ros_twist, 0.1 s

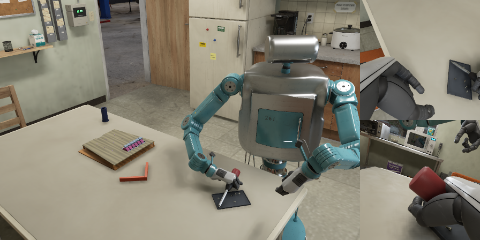R 359 -145 8, -27 48 -83, 45 83 33, 0, tips 35 65 102, 20 39 66, 5 39 65. L 510 35 178, -66 -34 -68, -74 44 50, 14, tips 15 -26 124, 15 -68 125, 7 -44 74. Base. Camera 1512 1 899, -85 -31 -43, -33 94 -3

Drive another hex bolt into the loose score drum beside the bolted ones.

right_twist: {linear: {x: 0.011, y: 0.001, z: 0.001}, angular: {x: 0.00, y: 0.00, z: 0.00}}
right_gripper: {position: 0.000}
right_thumb: {thumb_x: 0.000, thumb_y: 0.000, thumb_z: 0.000}
right_index: {index_x: 0.000, index_y: 0.000, index_z: 0.000}
right_middle: {middle_x: 0.000, middle_y: 0.000, middle_z: 0.000}
left_twist: {linear: {x: 0.000, y: 0.000, z: 0.000}, angular: {x: 0.00, y: 0.00, z: 0.00}}
left_gripper: {position: 0.014}
left_thumb: {thumb_x: 0.000, thumb_y: 0.000, thumb_z: 0.000}
left_index: {index_x: 0.000, index_y: 0.000, index_z: 0.000}
left_middle: {middle_x: 0.000, middle_y: 0.000, middle_z: 0.000}
cmd_vel: {linear: {x: 0.000, y: 0.000}, angular: {z: 0.00}}
